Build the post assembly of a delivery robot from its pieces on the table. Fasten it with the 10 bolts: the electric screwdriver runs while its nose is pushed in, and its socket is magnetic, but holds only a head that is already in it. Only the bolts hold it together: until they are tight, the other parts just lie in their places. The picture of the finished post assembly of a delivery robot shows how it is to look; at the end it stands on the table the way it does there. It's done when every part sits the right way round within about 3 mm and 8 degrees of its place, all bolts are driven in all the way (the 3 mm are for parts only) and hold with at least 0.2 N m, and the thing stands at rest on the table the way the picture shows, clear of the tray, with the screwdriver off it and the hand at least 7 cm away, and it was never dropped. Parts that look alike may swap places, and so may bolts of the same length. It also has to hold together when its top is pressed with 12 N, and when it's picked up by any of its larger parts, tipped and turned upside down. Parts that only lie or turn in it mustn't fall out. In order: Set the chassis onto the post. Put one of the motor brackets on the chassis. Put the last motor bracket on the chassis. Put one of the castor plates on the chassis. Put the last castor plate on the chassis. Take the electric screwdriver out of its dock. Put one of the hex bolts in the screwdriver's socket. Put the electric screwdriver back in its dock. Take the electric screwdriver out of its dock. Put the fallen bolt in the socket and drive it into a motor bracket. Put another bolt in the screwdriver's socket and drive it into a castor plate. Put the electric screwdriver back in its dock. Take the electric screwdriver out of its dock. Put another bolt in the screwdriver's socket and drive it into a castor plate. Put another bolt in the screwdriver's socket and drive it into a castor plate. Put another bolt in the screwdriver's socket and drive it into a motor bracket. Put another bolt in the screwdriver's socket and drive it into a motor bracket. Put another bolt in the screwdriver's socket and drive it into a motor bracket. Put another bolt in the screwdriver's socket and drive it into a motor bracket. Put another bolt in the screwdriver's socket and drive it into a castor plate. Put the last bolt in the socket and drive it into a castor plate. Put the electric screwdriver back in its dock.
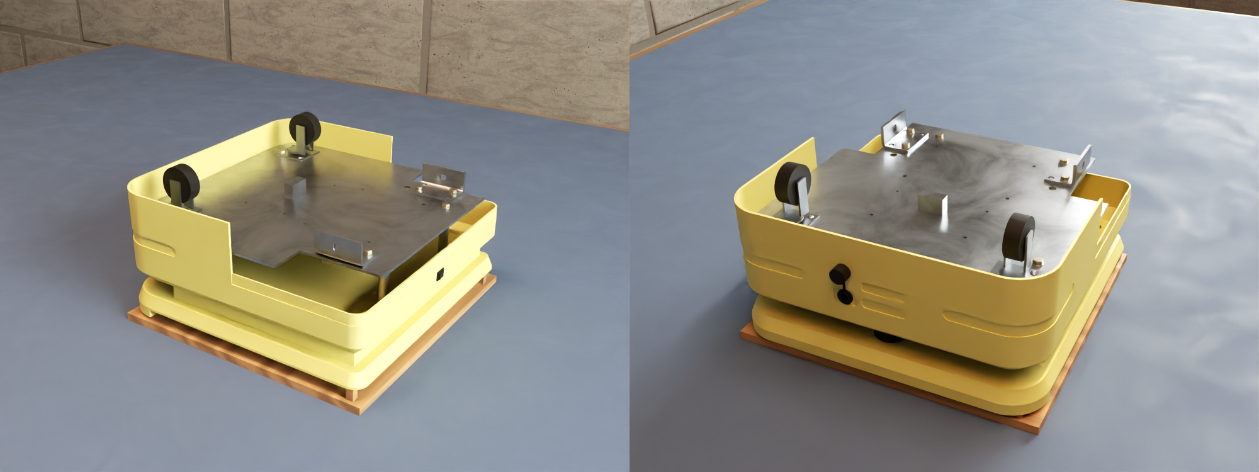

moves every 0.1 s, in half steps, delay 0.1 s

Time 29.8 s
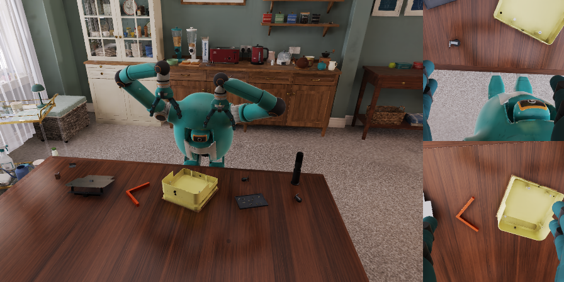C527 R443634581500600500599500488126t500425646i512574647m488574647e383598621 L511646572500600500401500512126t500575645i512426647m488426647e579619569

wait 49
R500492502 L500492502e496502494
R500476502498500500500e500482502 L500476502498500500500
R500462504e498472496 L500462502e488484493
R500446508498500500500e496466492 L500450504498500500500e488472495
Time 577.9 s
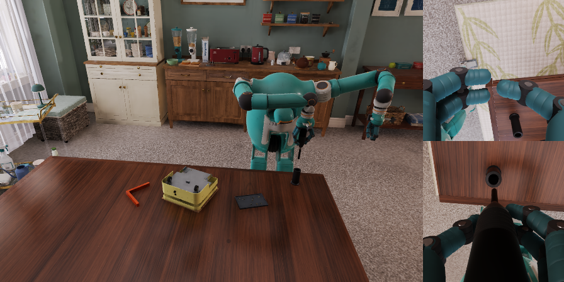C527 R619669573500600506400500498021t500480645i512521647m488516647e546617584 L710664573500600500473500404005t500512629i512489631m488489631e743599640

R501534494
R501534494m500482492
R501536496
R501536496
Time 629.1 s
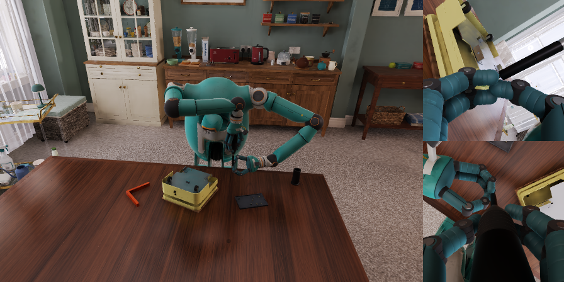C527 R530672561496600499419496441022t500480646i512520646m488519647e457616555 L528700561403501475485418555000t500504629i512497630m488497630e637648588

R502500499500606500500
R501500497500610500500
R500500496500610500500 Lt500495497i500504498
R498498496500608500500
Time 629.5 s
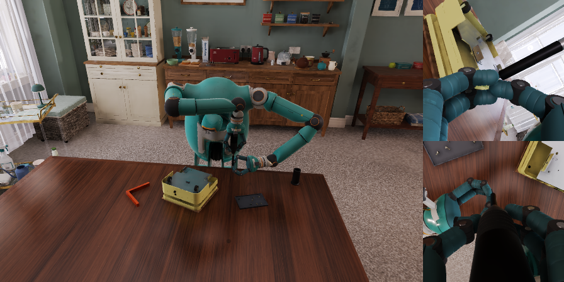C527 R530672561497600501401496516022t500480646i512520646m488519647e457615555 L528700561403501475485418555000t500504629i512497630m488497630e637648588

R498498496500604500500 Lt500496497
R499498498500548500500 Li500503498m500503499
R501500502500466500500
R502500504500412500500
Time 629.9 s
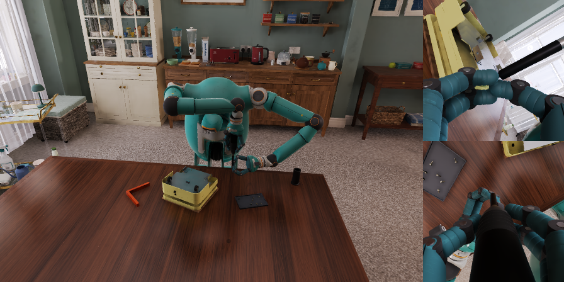C527 R530672560498600503420497560022t500480646i512520646m488519647e456613555 L528700561403501475485418555000t500504629i512497630m488497630e637648588

R502498504500394500500
R500498504500390500500 Lt500496498
R499498503500390500500 Lm500503498
R499498503500392500500
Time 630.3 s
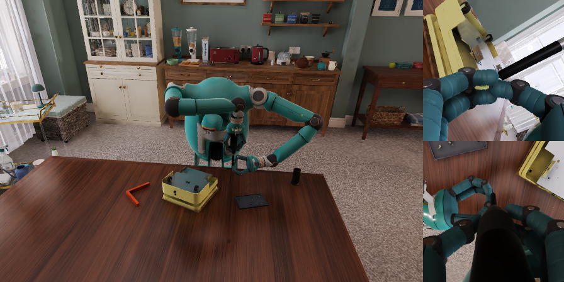C527 R530672561496600500401496485022t500480646i512520646m488519647e457615555 L528700561403501475485418555000t500504629i512496630m488497630e637648588

R499500503500398500500 Lt500497498m500502498
R499500503502452499500
R500498500502534499500
R501498497500588500500 Lt500496497i500504498m500504498
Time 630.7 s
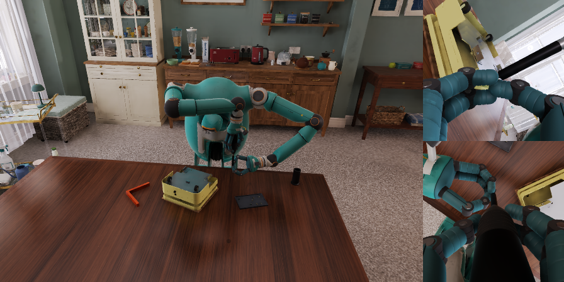C527 R530672561496600499420497441022t500480646i512521646m488520647e457616555 L528700561403501475485418555000t500504629i512496630m488497630e637648588

R503498496500606500500 L500498500
R502498499500582500500
R500498500500538500500
R500500500 Lm500503499
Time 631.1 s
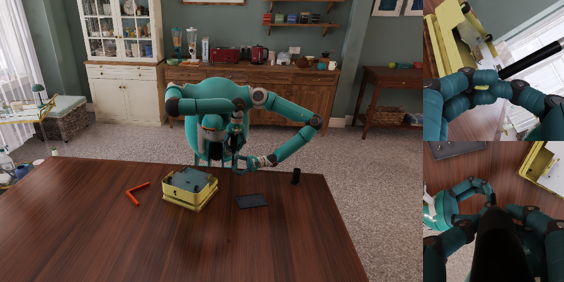C527 R530672561496600501400496500022t500480646i512520646m488519647e457615555 L528700561403501475485418555000t500504629i512496630m488497630e637647588

hold
Lt500497498i500503498
Lm500502499
Lt500498499i500502499m500501499
L500502500t500499499
L500506500i500501499
L500510500
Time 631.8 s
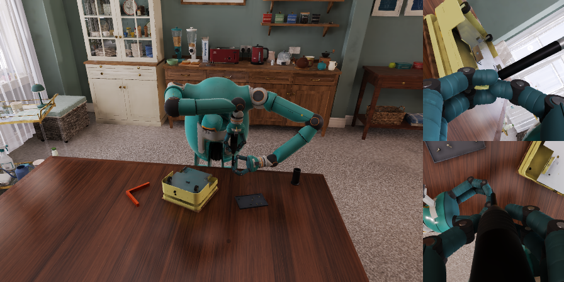C527 R530672561496600501400496501022t500480646i512520646m488519647e457615555 L528700561403501475485418555000t500504629i512496631m488496630e637648588

L500516500
L501518502i500502499
L501510502
hold
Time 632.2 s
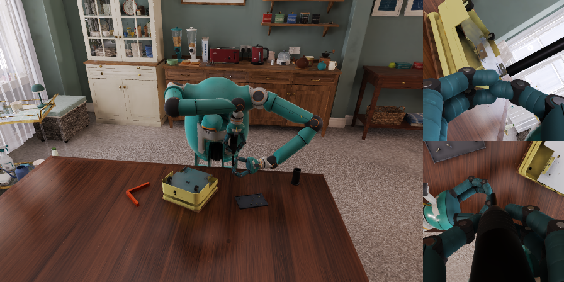C527 R530672561496600501400496501022t500480646i512520646m488519647e457615555 L528703561403501475485418555000t500504629i512497630m488496630e637650588

hold
hold
Li500499500
Li500499500
Li500500499
Li500501500
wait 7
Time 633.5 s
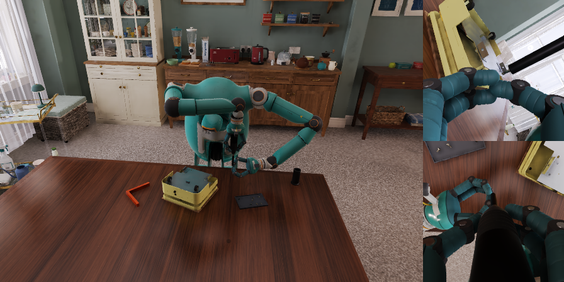C527 R530672561496600501400496501022t500480646i512520646m488519647e457615555 L528703561403501475485418555000t500504629i512497630m488496630e637650588

Lm500501500
R500494500 L508502503t500501500i500499500m500499500
R500488500 L521504505t500504500i500495500m500496500
R500474500 L534510501506500495500t500506500i500493500m500494500
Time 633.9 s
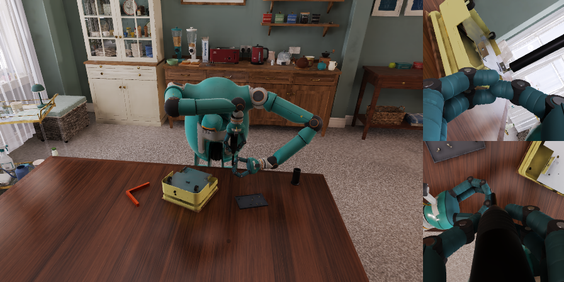C527 R530671561496600501400496501022t500480646i512520646m488519647e457615555 L530703562403501475485418555000t500505629i512497630m488496630e637649588

R500460500 L541518492513498486500t500506500i500493500m500494500
R493444495 L522524468526496476500i500496501
R485432488 L494524445538492465500
R462446470 L484512434543488458500
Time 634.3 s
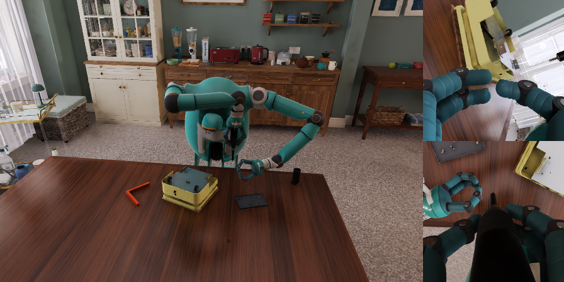C527 R529662560497600501400497501022t500480646i512520646m488519647e457610556 L535708557405518474472413542004t500511629i512490630m488490630e639643589

R440474452 L490498436545486457500
R429492440 L497492441545482457500
R430498437 L504492446542478456500
R432500438 L515494454541476457500
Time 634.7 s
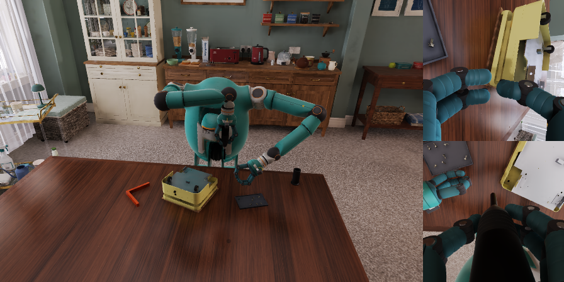C527 R516656549497600502400497501022t500480646i512520646m488519647e446607556 L534709543420556476442419507005t500512629i512490631m488489630e636633581

R432502438 L520496460539472458500
R431500439 L525498465536470457500
R429498440 L529500469536468457500
R429502440 L533510476534468456500
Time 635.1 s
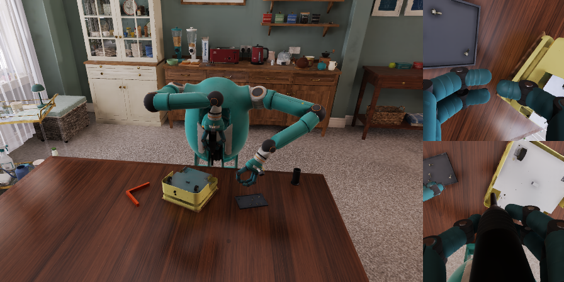C527 R501657535497600502400497501022t500480646i512520646m488519647e434609557 L539709535447583483422445471005t500512629i512490631m488489630e632630575

R430510442 L537524484530466453500
R432526447 L539538489525466453500e448502448
R437540451 L538546492524466454500
R451550462 L531542495517472462500
